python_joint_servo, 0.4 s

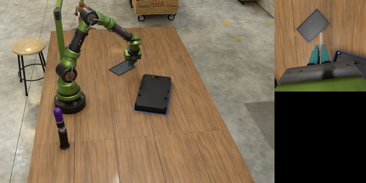R joints -28 24 -9 108 -129 -57 -86, 364 222 862, -5 38 -92, 99 13 0, 10. Camera 143 -1389 1902, 13 78 -61, 99 -14 3
arm.servo_j([-0.491, 0.419, -0.165, 1.885, -2.255, -0.997, -1.506])
arm.gripper.move(0.010)

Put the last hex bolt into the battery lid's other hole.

arm.servo_j([-0.400, 0.581, -0.014, 1.687, -2.141, -1.283, -1.766])
